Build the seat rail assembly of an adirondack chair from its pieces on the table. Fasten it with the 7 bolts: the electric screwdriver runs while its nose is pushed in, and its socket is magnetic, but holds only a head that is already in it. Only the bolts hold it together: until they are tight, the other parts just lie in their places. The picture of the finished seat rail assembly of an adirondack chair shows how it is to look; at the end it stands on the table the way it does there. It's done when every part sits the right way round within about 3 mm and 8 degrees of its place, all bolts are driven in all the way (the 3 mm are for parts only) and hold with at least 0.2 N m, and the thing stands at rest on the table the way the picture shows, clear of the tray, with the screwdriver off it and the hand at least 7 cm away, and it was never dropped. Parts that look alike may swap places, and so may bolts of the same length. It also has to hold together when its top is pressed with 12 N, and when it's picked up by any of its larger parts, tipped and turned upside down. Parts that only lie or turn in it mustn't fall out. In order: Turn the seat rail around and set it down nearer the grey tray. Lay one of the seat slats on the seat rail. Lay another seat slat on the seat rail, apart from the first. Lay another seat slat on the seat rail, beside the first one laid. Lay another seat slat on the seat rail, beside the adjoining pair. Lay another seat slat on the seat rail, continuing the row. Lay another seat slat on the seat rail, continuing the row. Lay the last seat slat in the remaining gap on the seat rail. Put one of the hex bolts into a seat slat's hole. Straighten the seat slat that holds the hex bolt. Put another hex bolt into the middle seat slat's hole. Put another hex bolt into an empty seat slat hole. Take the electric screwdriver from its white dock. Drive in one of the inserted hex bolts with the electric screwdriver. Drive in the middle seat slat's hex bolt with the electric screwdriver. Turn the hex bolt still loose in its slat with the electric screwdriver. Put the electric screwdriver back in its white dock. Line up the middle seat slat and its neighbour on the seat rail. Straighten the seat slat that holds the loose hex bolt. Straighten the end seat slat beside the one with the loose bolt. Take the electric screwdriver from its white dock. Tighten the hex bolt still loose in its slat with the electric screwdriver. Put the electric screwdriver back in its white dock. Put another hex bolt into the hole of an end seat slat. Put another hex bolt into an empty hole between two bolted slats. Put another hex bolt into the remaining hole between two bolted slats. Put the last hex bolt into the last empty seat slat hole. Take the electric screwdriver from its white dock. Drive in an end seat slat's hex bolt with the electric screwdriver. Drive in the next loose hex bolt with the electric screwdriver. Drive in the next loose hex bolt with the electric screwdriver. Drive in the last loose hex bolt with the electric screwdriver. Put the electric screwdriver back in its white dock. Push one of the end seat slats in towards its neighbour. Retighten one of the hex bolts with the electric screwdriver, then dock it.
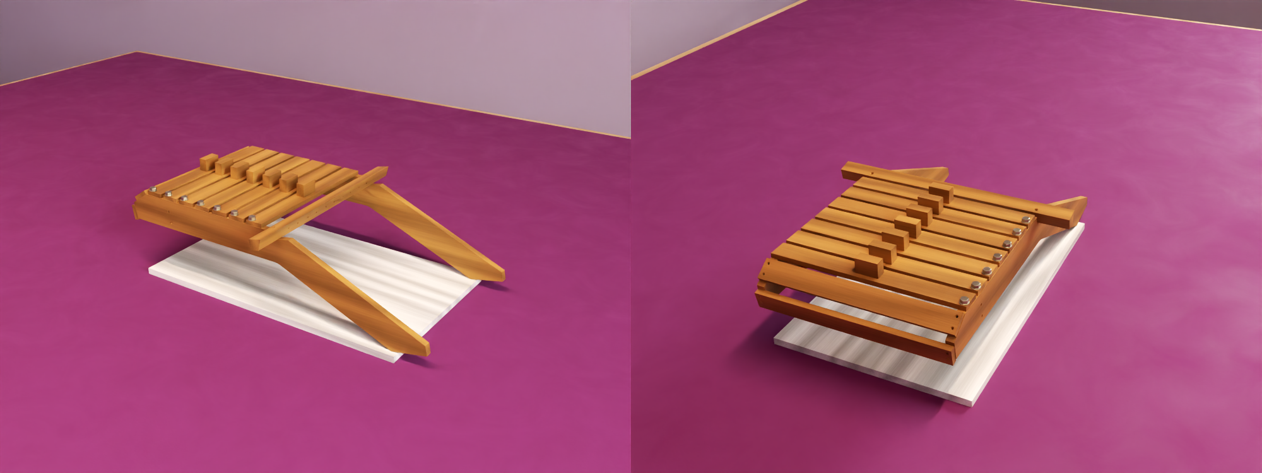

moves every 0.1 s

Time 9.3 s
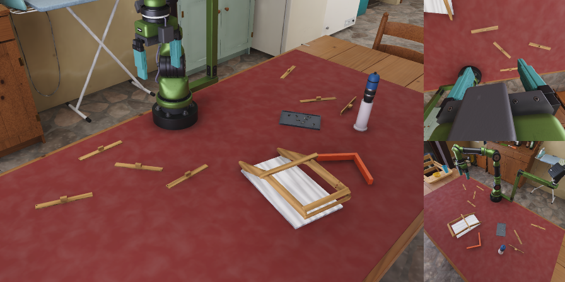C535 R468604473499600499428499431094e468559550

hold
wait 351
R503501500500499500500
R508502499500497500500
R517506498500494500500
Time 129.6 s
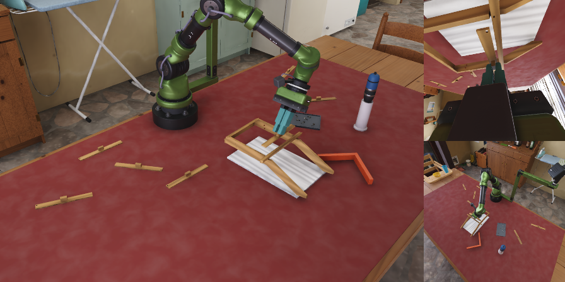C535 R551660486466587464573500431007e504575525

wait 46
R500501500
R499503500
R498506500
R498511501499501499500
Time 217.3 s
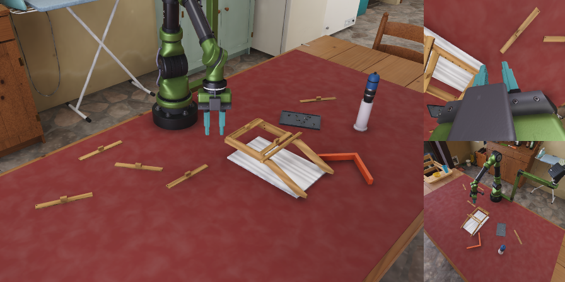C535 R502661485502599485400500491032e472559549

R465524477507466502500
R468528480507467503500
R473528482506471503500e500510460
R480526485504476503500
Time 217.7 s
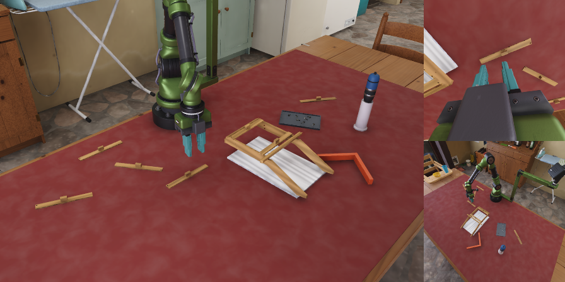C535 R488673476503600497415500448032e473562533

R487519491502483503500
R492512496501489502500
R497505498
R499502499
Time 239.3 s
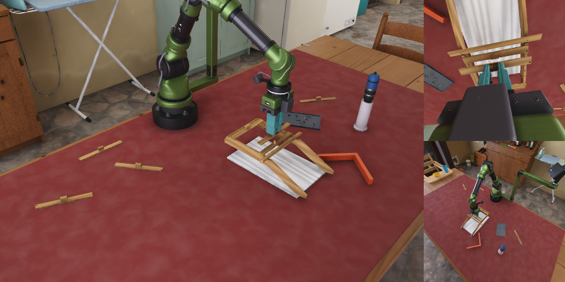C535 R549662491500600500431500428017e492567529

R498505501
R496509501
R496512501
R497512501
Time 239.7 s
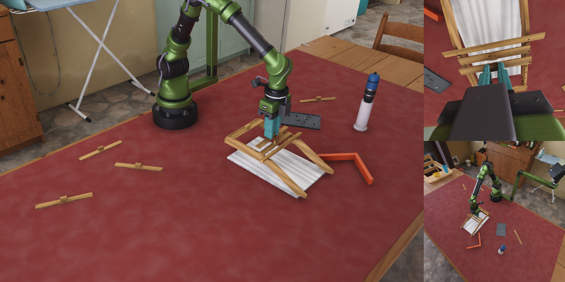C535 R547666492500600500431500428017e492568529

R499510502
R499507501
R500504500
hold
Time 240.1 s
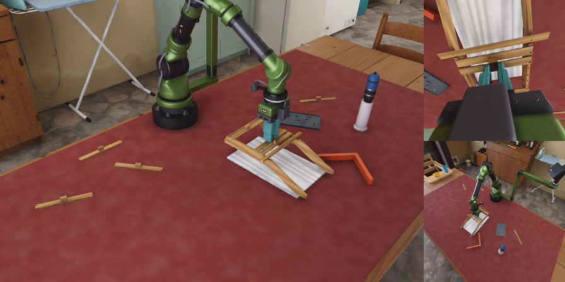C535 R547669492500600500430500428017e493568528

hold
R500500500
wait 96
R500500500499500500509
hold
hold
hold
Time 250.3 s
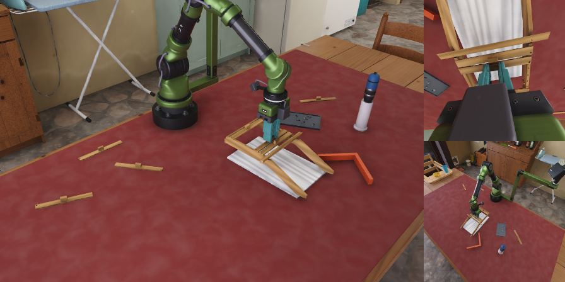C535 R547669492500600499431499428020e493568528

hold
R500497500
R499493499
R495487496
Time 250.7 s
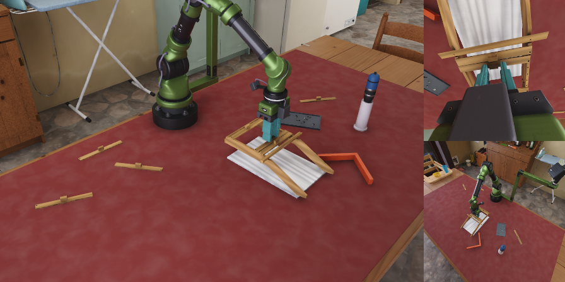C535 R547667492500600499431499428026e493568528

R488482492
R478480487
R468481484501500500506
R460486482501501500500
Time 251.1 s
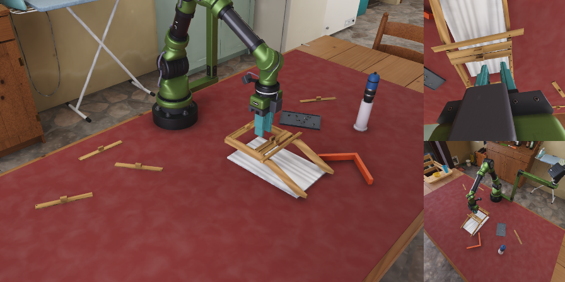C535 R540660488500600499431499428026e486565532

R455491482
R451495484500501500500
R449497486
R449501488500501500500
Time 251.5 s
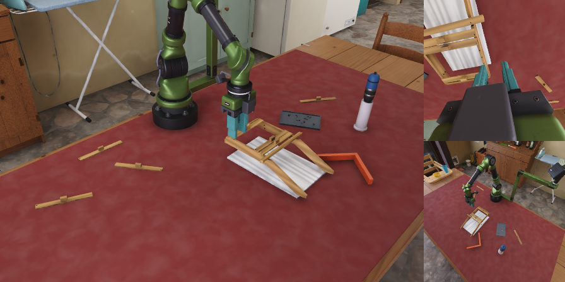C535 R518657480501600499430500429032e478562536

R450504491
R450507495500501501500
R449509499500501501500
R449510500
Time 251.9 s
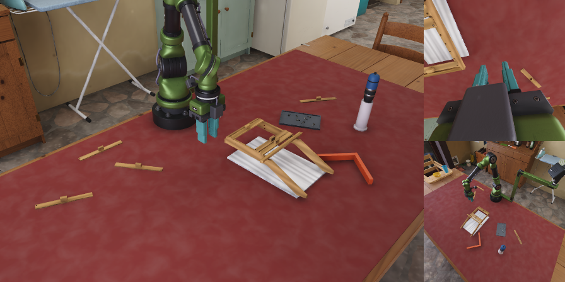C535 R496659478500600499429500430032e473560540

R450511500500501500500
R450512502
R448513504500501501500
R447513505500501501500
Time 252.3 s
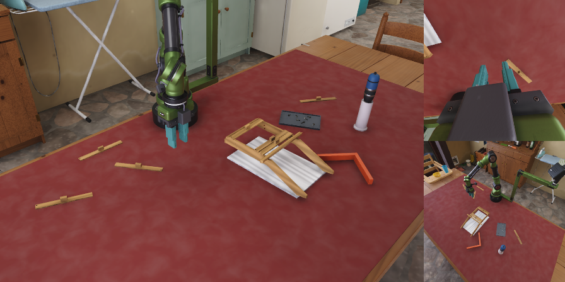C535 R474664478500600499428500431032e469560541

R447513506
R448512510500501501500
R449510514
R451511517500501500500
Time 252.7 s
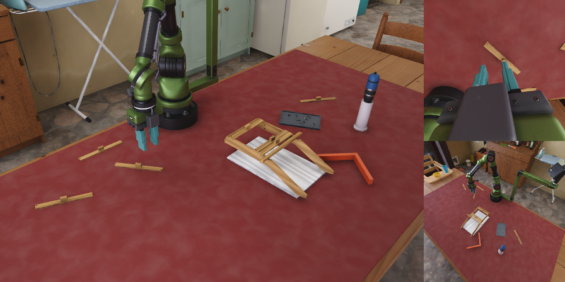C535 R452670483500600499427500432032e466560539

R452513517500501500500
R453513519
R453511521500501501500e494503490
R454509523e497503488
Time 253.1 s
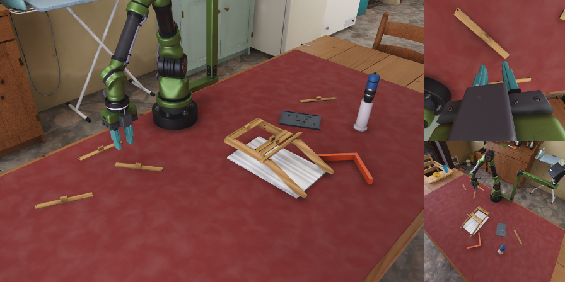C535 R431675491500600500426500433032e462561536

R458507524500501501500e496504488
R462506525e494504488
R467506524500501500500e494505488
R476504519
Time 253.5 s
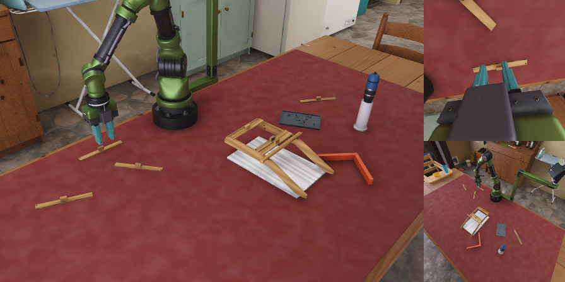C535 R415678502500600500425500434032e459563531

R485502513e497502495
R493501506
hold
R500500500
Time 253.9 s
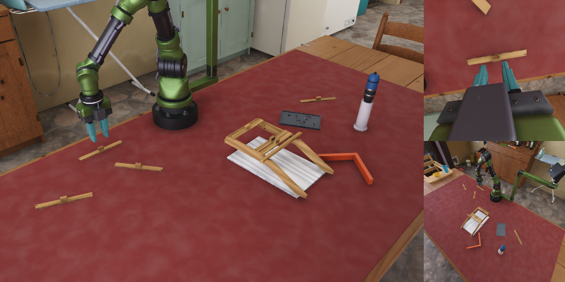C535 R411678505500600500425500434032e458564529

hold
hold
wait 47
R500503499
R499507499
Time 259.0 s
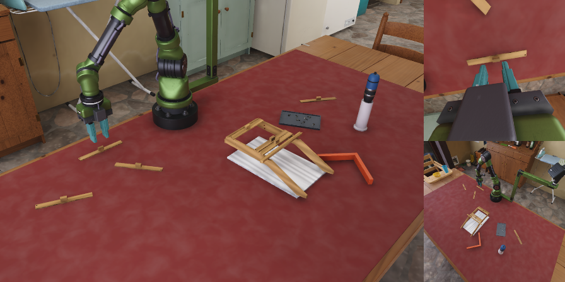C535 R411679505500600500425500434032e458564529

R499513498500501501500e499507483
R498517498
R499517499
R499514500e496508486
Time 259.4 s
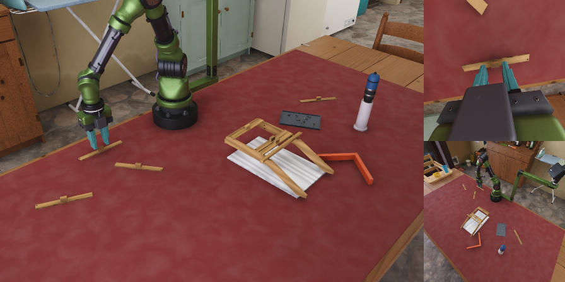C535 R410685505499600500424499435032e456567522

R500510500
R500507500
R500504499e500503494
hold
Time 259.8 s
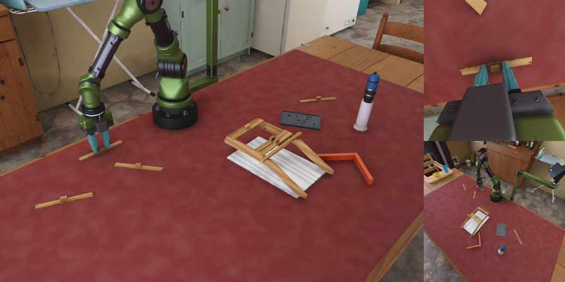C535 R410689504499600500424499435032e456569518

hold
R500500500500500500482
hold
hold
hold
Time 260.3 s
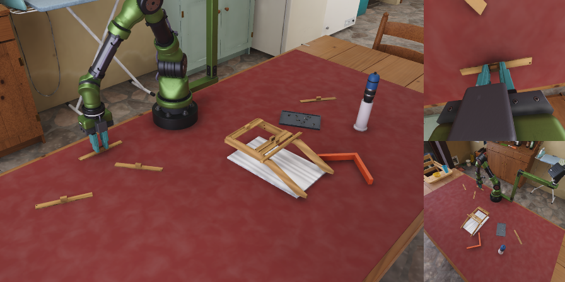C535 R410689504499600500424499435017e456570518

hold
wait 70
R499498500
R499496500
R504491499
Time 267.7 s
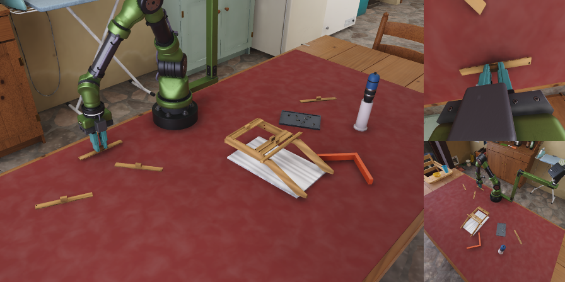C535 R410688504499600500424499435017e457569519

R511487499
R522483499
R533480500
R542480499500499500500
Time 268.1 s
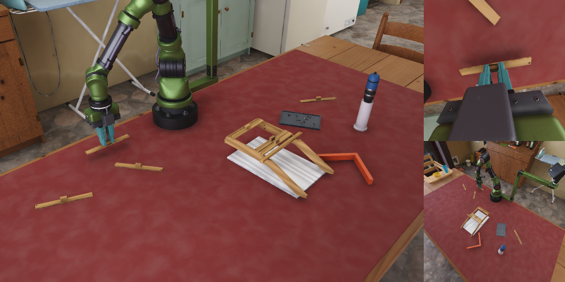C535 R419681504499600500424499435017e464564528

R546481498
R548482497501499499500
R550483496501499499500
R551484497
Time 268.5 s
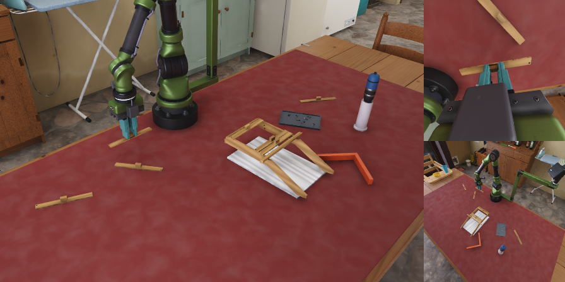C535 R436674503499600500425499433017e465559549

R550484498500499500500
R549484498
R550483498500499499500
R552483497
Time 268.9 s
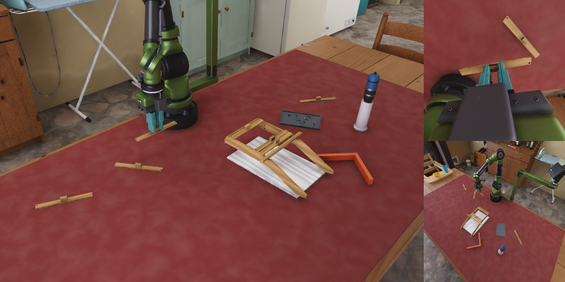C535 R460666501499600499427499432017e459559562

R552484496500499499500
R552485495
R552486496
R552486496501499499500
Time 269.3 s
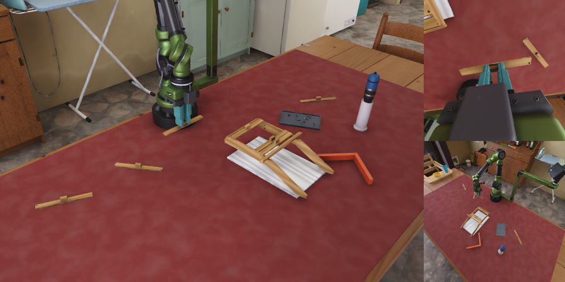C535 R482659499499600499427498431017e460559561

R553487497
R554490497500499499500
R555494497500499499500
R555497496
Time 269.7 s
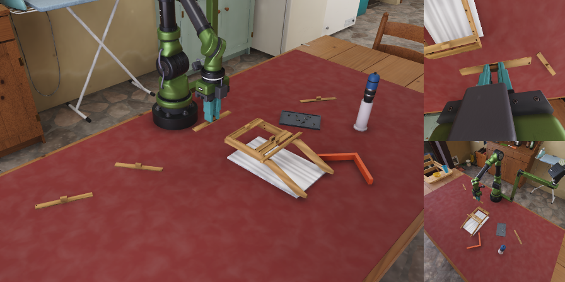C535 R505655498499600499429499430017e467559554

R554500495500499499500
R553503495
R553506497500499499500
R549510497
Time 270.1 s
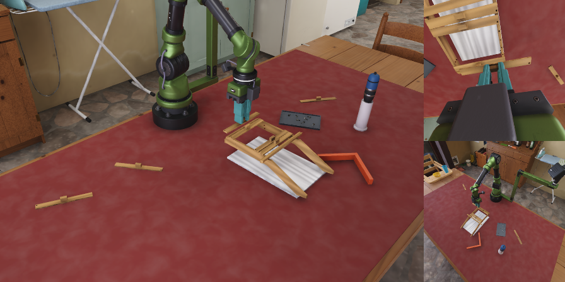C535 R525655496499600499429499429017e481560546

R543513496500499499500
R534513496
R523511497500499499500
R513507499
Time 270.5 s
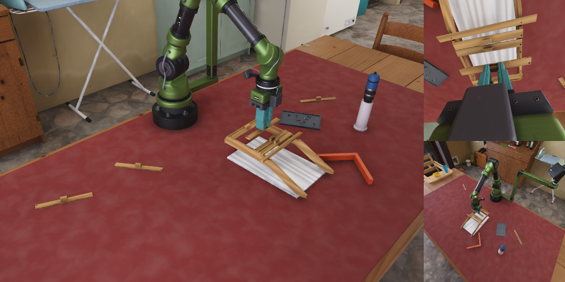C535 R542661495500600499431499428017e492564540

R506503499
hold
hold
hold
hold
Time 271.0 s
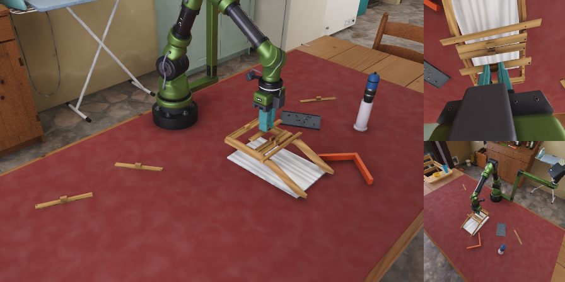C535 R544661495500600499431500428017e493564539

hold
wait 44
R501503500
R502506500
R501510499
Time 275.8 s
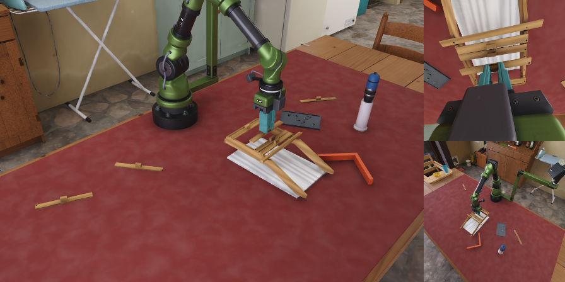C535 R544663495500600499431500428017e494565539

R501513499
R500513499
R500510500
R501507499
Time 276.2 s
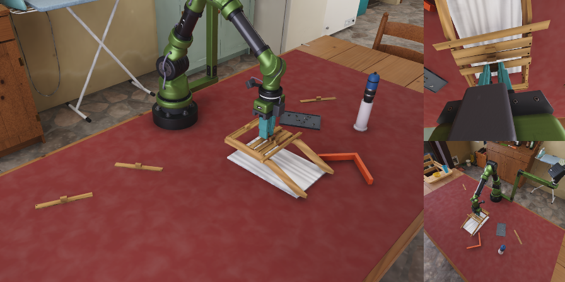C535 R544668495500600499431500428017e496566537

R501504499
hold
hold
hold
R500500500
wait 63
R500500500501500500509
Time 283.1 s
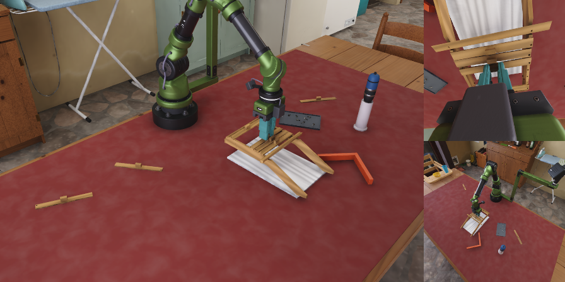C535 R544669494500600499431500428017e496566537

hold
hold
hold
hold
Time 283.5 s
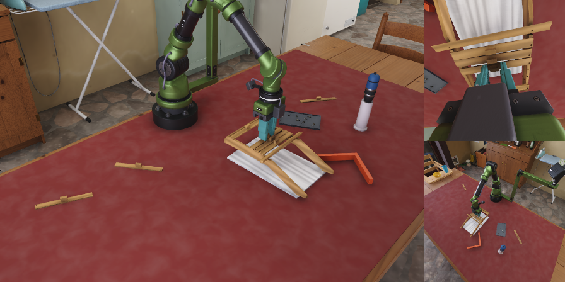C535 R544669494500600500431500428026e497567537

R500498500
R499494499
R495487498500501500500
R489483496
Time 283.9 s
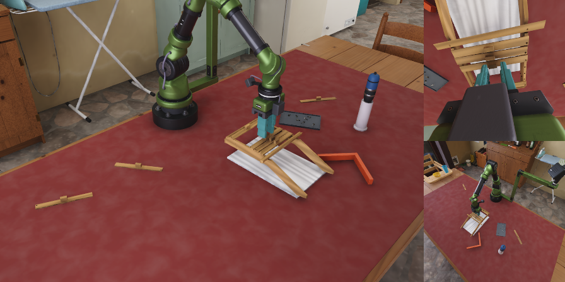C535 R543665494500600500430500428026e495566537

R479480492500502500500
R469480488500503501506
R460484485500504501500
R454489484500504500500
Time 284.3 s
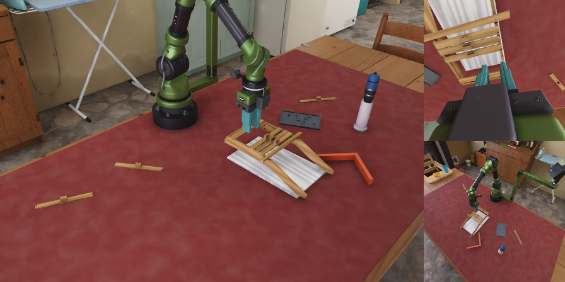C535 R529657488500600500427500432026e487562540

R452494485500504500500
R452498486500505500500
R452501485500505501500
R452502483500504501500
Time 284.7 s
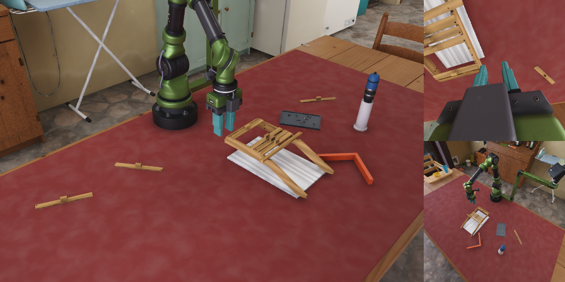C535 R508657482500600500423500437032e479560543

R452505482500504500500
R451506483500504500500
R450507483500505501500
R449507482500505501500
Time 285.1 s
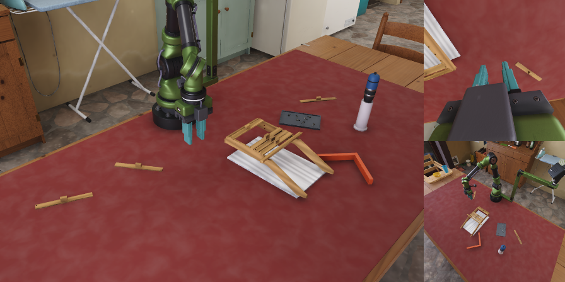C535 R487659475500600500419500442032e476561540

R450509482500504500500
R451511483499504500500
R452513483499504501500
R453513484500504501500
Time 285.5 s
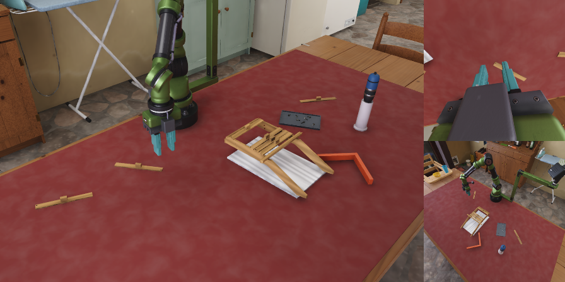C535 R465664468500600500415500447032e475563532

R453513484500504500500
R453513483500505500500
R453513484500505500500
R453512485499504501500
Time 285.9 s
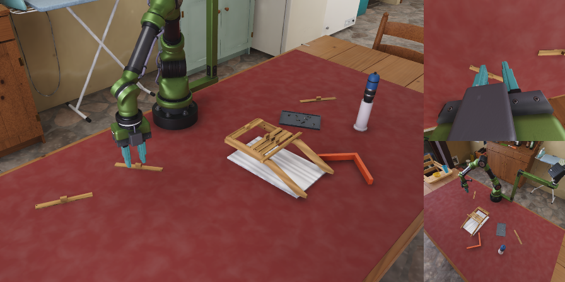C535 R445670461500600501412500453032e472567520

R452511484499504501500
R453512482500504500500
R453512483500505500500
R454511485499505500500
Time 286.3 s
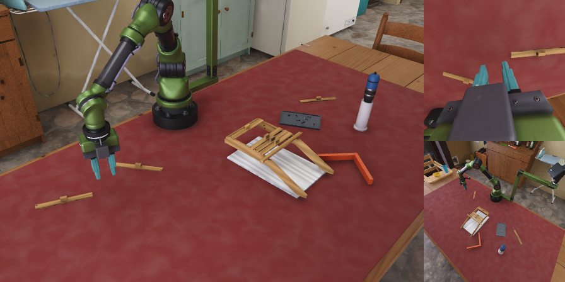C535 R425675454500600501409500459032e464575508

R453509485499504501500
R453509484500504501500
R457508485500504500500e480526479
R463505487499504500500e486525481
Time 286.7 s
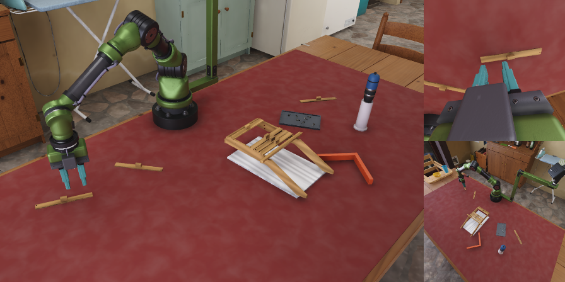C535 R406678448500600501407500464032e454585499

R472502490
R482501494500501501500e494513491
R491501497
hold
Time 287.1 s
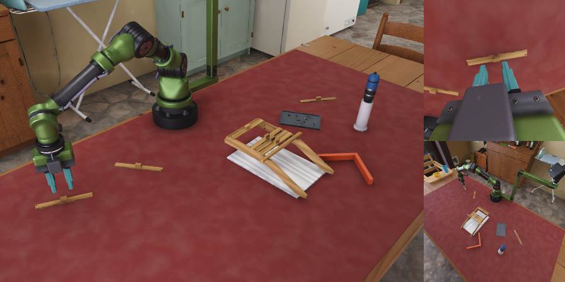C535 R399679446499600501406500466032e451591495

hold
hold
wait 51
R499503500
R499508499
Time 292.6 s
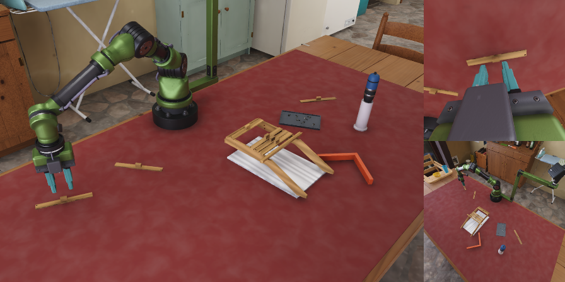C535 R399679445499600501406499466032e451592495

R498514498500501500500e501510493
R498518497e503514490
R499517499
R500513501
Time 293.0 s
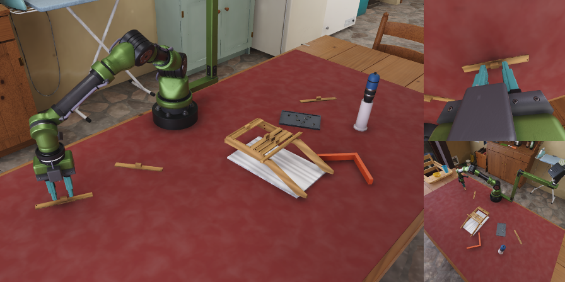C535 R398686445499600501406499467032e451596492

R500510501
R500507500
R500503500
hold
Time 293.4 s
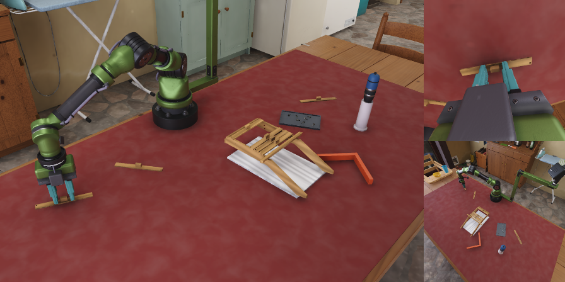C535 R398689445499600501406499467032e451597491

hold
R500500500499500500483
hold
hold
hold
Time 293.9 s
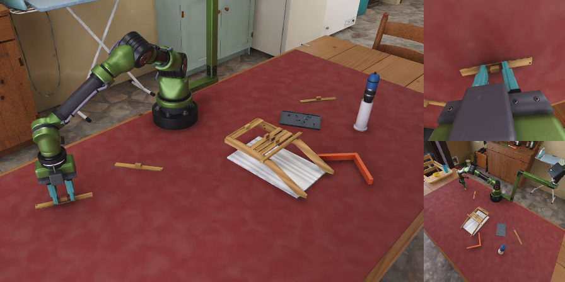C535 R398689445499600500406499467027e451597491

hold
hold
R500500500501500500497
hold
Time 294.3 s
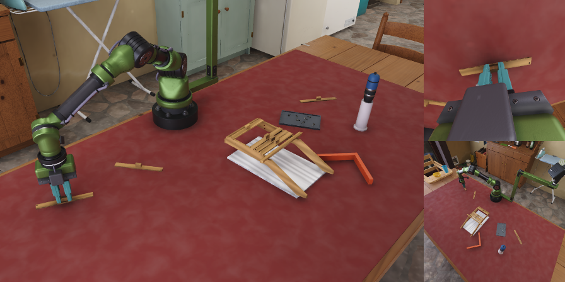C535 R398689445499600500406499467017e451597491

R500500500500500500500
hold
hold
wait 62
R501497500
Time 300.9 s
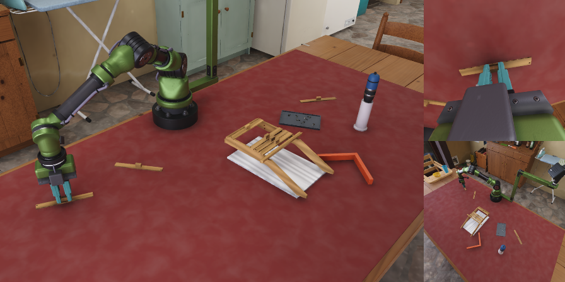C535 R398689445499600500406499467017e451597491

R503493500
R508488501
R515485504500499500500
R525483508500497500500
